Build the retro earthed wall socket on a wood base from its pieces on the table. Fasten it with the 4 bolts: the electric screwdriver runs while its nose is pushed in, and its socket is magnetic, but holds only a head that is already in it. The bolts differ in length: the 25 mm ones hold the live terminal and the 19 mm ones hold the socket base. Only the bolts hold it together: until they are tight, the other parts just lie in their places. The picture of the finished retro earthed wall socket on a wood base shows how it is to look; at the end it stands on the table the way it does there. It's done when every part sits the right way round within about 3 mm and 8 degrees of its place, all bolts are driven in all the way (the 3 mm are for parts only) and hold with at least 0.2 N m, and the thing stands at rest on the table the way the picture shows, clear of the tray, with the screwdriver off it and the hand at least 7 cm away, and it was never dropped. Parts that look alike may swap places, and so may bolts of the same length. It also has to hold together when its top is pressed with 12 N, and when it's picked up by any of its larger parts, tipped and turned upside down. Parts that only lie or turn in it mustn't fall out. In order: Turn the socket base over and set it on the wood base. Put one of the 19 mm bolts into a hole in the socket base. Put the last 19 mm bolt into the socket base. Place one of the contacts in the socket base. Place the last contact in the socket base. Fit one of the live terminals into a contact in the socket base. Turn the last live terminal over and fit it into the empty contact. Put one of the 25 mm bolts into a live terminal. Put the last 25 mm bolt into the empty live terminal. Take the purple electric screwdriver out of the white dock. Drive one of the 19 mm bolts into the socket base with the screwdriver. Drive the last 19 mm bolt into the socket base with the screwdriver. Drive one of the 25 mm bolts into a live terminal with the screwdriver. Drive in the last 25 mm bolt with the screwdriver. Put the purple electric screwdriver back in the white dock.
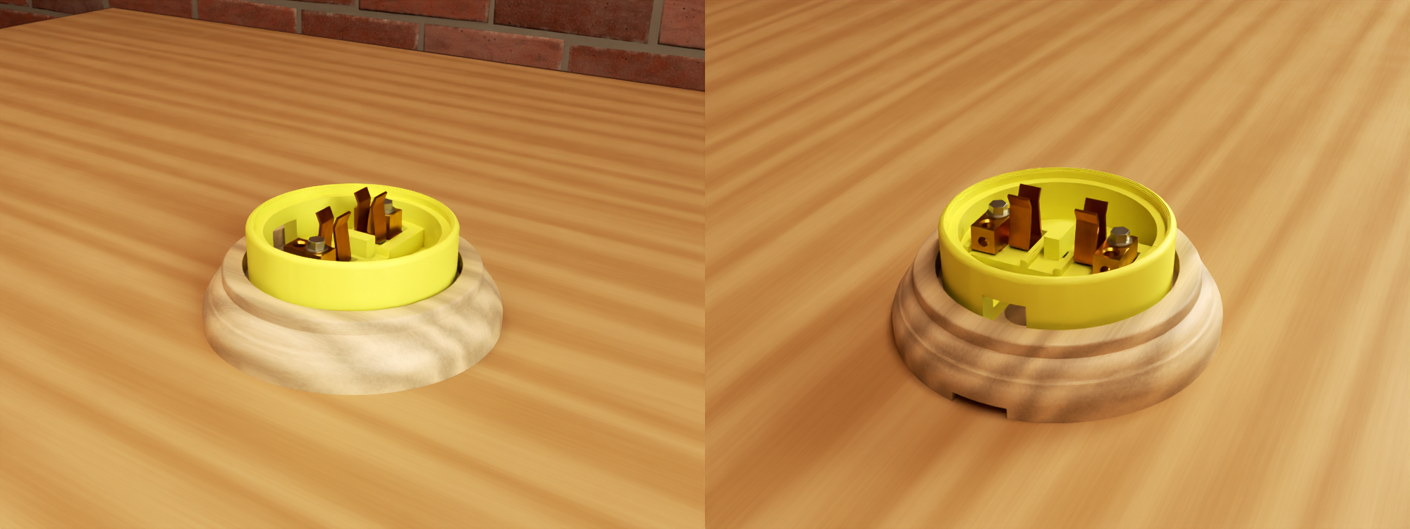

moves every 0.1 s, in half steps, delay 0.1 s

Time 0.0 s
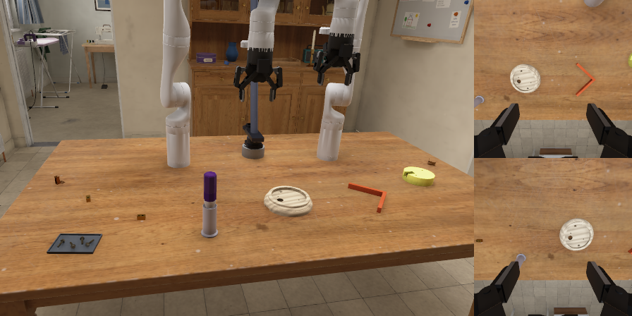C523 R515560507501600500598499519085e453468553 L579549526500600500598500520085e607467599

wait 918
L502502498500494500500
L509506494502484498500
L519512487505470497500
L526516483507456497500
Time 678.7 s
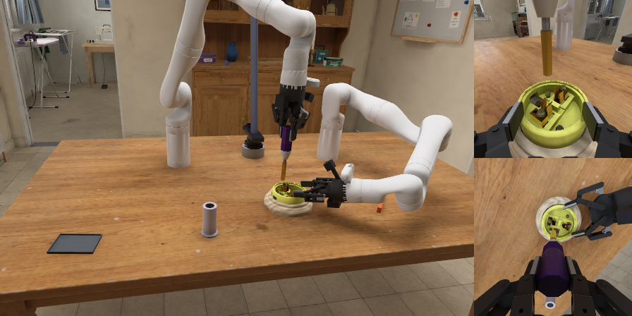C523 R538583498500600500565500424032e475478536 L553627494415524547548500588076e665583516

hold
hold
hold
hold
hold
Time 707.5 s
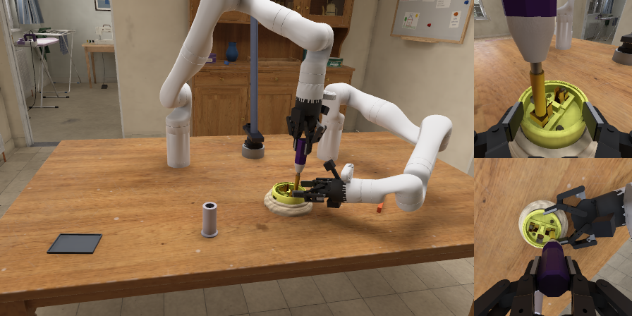C523 R551591490499600499565500424032e488486528 L552627494415524547548500588076e665583516

R500508500
R500510500
L500516500
R500508502
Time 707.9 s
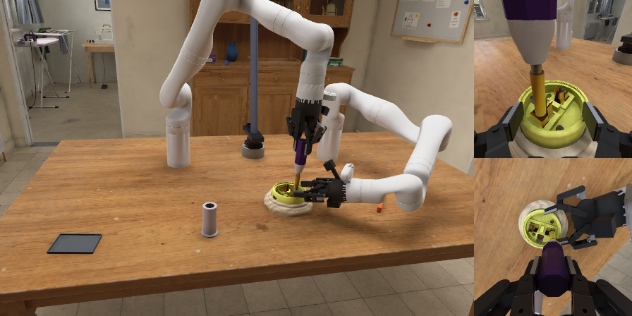C523 R551591490499600499565500424032e488486528 L552627494415524547548500588076e665583516

hold
hold
hold
R500508500
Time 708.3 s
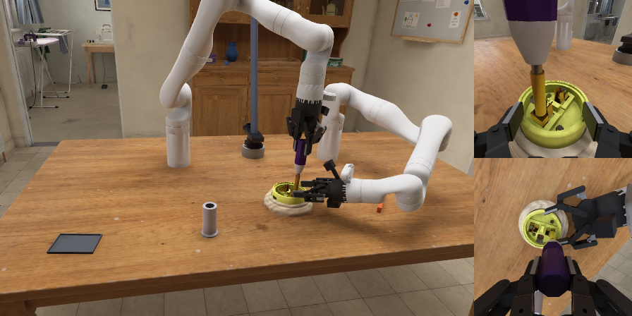C523 R550591490499600499565500424032e488486528 L552627494415524547548500588076e665583516

hold
R500510500
R498510498
hold
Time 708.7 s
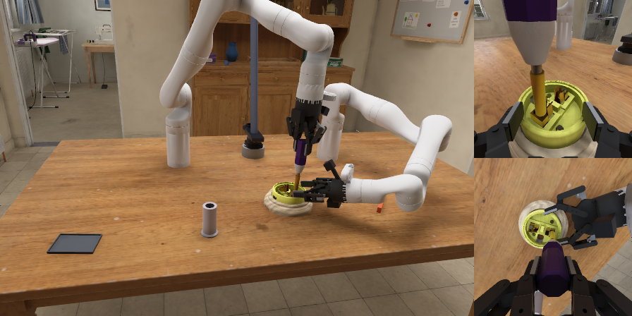C523 R550591490499600499565500424032e488486527 L552627494415524547548500588076e665583516

R498510498
R498512498
hold
R496512499
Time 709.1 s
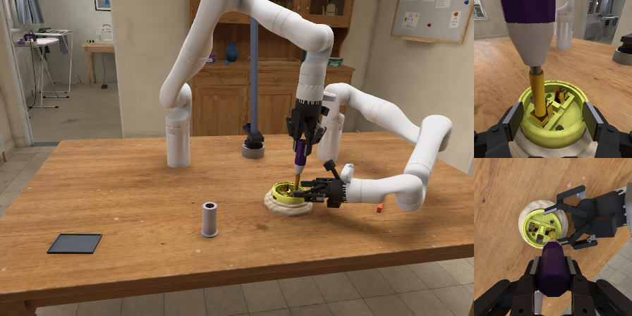C523 R550591489499600500565500424032e488487527 L552627494415524547548500588076e665583516

R496512499
hold
hold
R496514499
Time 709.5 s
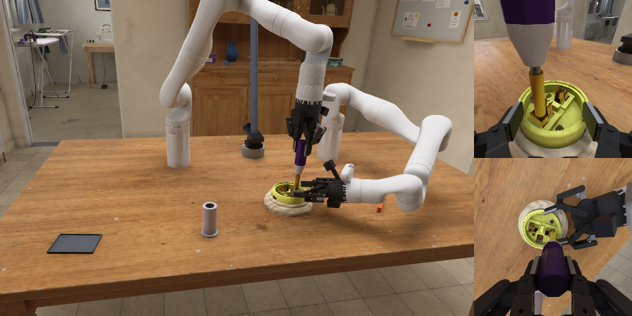C523 R550592489500600500565500424032e487486527 L552627494415524547548500588076e665583516

hold
R498514500
hold
R498516500
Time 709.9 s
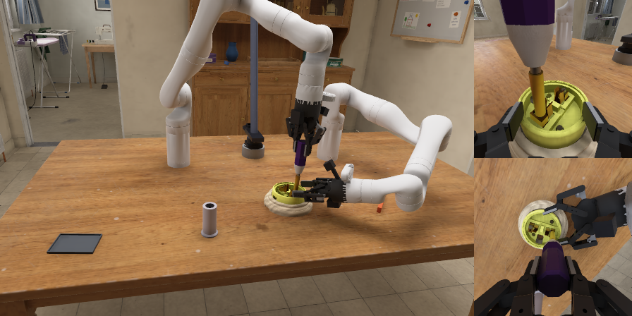C523 R550592489500600500565500424032e487486527 L552627494415524547548500588076e665583516

hold
hold
hold
R498518498
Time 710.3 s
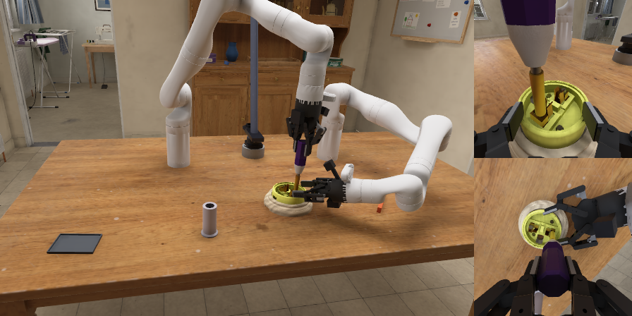C523 R550592489499600500565500424032e487487527 L552627494415524547548500588076e665583516

hold
R498520500
hold
hold
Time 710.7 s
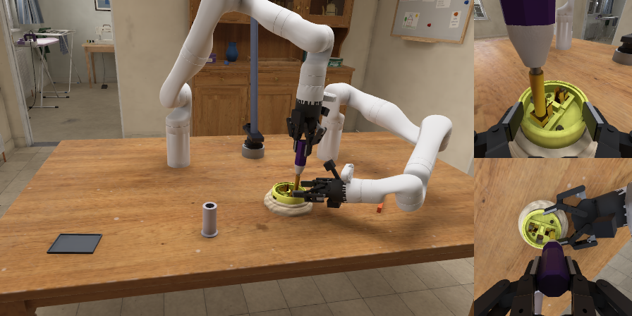C523 R550592489499600500565501424032e488487527 L552627494415524547548500588076e665583516

R496522499
R498522500
hold
R496524499
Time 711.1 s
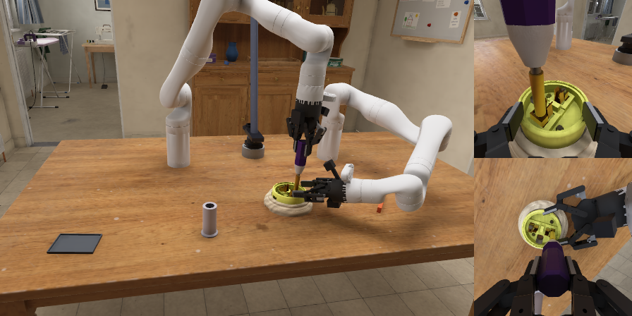C523 R551592489499600500565501424032e488487527 L552627494415524547548500588076e665583516

hold
hold
hold
hold
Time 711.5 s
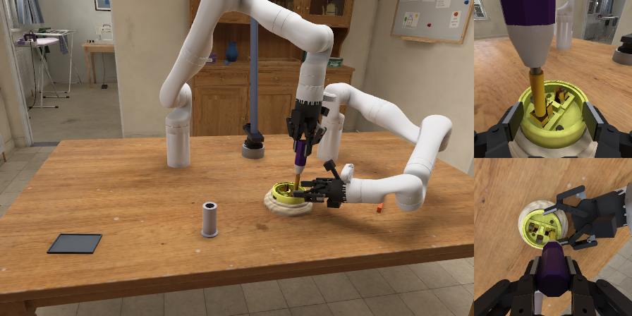C523 R551592489499600500565501424032e488487527 L552627494415524547548500588076e665583516

hold
hold
hold
hold
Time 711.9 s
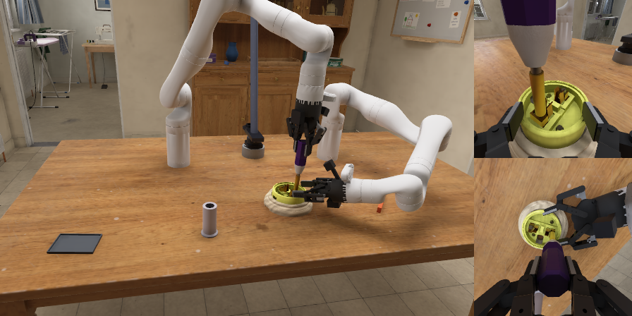C523 R550592489500600500565500424032e488487527 L552627494415524547548500588076e665583516

R496518497
R496514499
R496508497
R496504497
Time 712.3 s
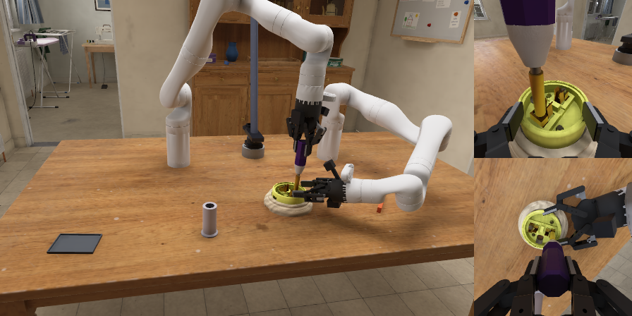C523 R550592489500600500565500424032e487486527 L552627494415524547548500588076e665583516

R496500497
R496498497
R498494498
R498492498
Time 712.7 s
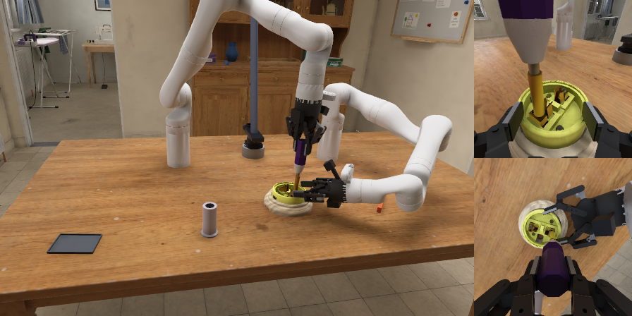C523 R550591489499600500565500424032e487486527 L552627494415524547548500588076e665583516

hold
hold
hold
hold
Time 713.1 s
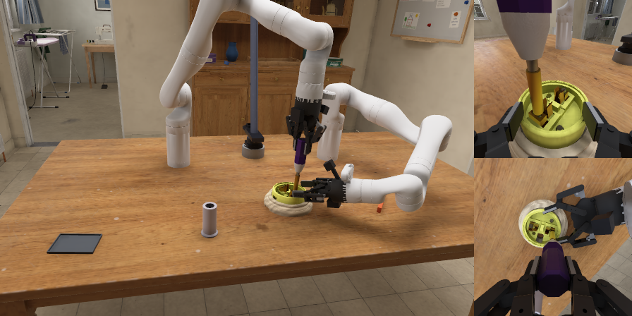C523 R550590489499600500565500424032e487486527 L552627494415524547548500588076e665583516

hold
hold
hold
hold
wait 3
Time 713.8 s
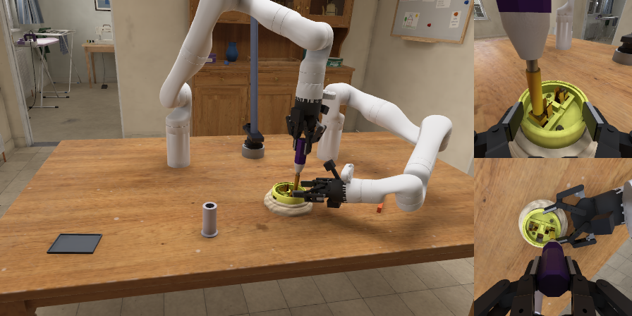C523 R550590489499600500565500424032e487486527 L552627494415524547548500588076e665583516

hold
hold
hold
hold
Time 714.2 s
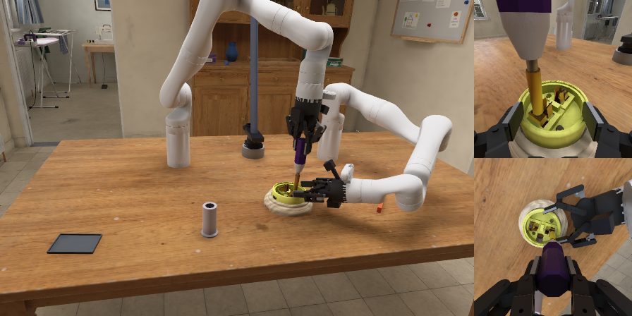C523 R550590489499600500565500424032e487486527 L552627494415524547548500588076e665583516

hold
hold
hold
hold
hold
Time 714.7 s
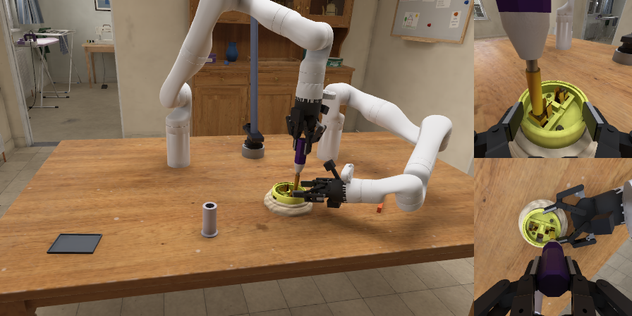C523 R550590489499600500565500424032e487486527 L552627494415524547548500588076e665583516

R500498502
hold
R500500502
R500502500
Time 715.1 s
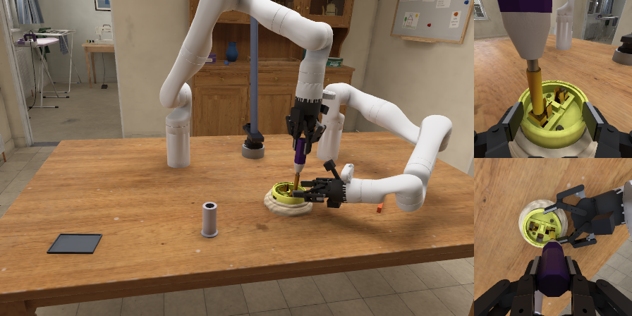C523 R550590489500600500565500424032e487486527 L552627494415524547548500588076e665583516

R500504500
R500506500
hold
R498506500
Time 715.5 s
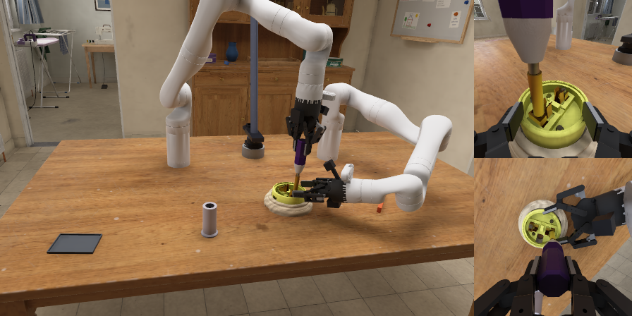C523 R550591489500600500565500424032e487486527 L552627494415524547548500588076e665583516

R498508500
hold
R498508500
hold
hold
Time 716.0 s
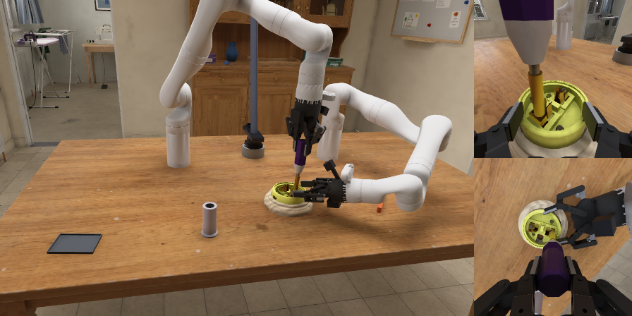C523 R550591489500600500565500424032e487486527 L552627494415524547548500588076e665583516

hold
hold
R498508500
hold
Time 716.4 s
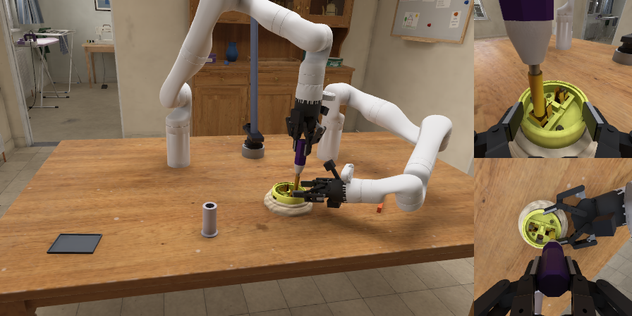C523 R550591489500600500565500424032e487486527 L552627494415524547548500588076e665583516

R500510500
R500512500
hold
hold
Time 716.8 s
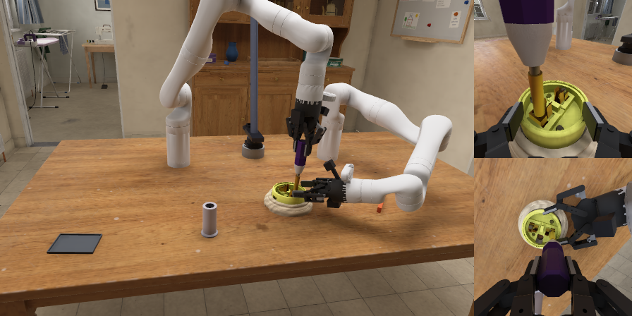C523 R550592489499600500565500424032e487487527 L552627494415524547548500588076e665583516

R498512500
hold
R498512500
hold
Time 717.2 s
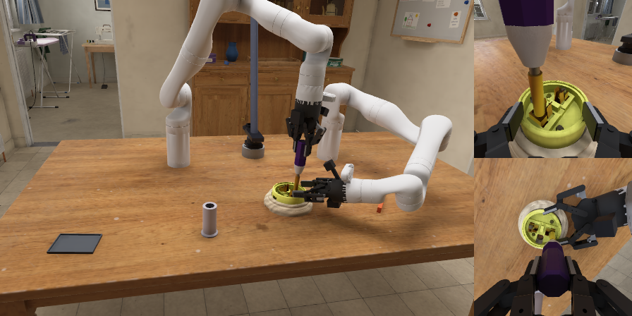C523 R550592489499600500565500424032e487487527 L552627494415524547548500588076e665583516

R500512500
hold
R500512500
R498512500
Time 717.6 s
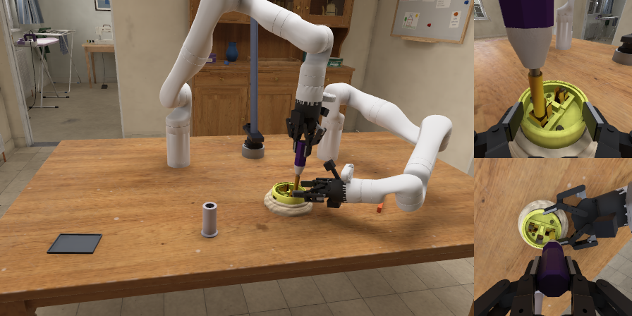C523 R550592489499600500565501424032e488487527 L552627494415524547548500588076e665583516

hold
hold
hold
R500514500
